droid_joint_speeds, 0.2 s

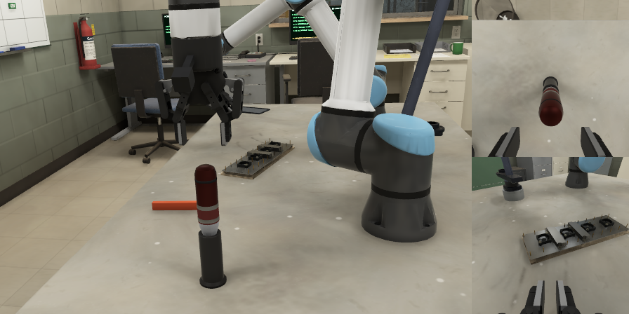R joints -5 34 88 66 60 19, 538 -210 110, -66 56 -50, 64 77 0, 12. L joints -55 -11 111 100 90 -145, 403 670 273, 0 -1 -100, 100 0 0, 62. Camera 209 1367 463, 19 -93 -31, -98 -18 -5

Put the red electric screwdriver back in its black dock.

[0.00, 0.00, 0.00, 0.00, 0.00, 0.00, 0.86, 0.00, 0.00, -0.05, -0.05, 0.00, 0.00, 0.27]
